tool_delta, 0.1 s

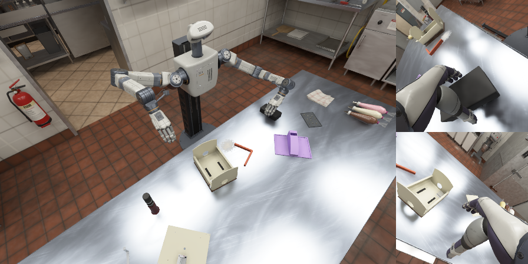R -211 755 667, 0 100 0, 63 0 -78, 96, tips 15 -12 123, 21 106 124, 4 106 125, -13 107 122, -28 104 102. L 492 1035 1101, -1 100 0, 79 1 61, 96, tips 15 9 124, 21 -102 125, 4 -103 125, -12 -103 122, -28 -102 103. Base. Camera 1075, -5 75 66, 100 7 0

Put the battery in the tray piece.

R500500500 L500501500500500500498t500497500i500503500m500503500r500503500l500501501
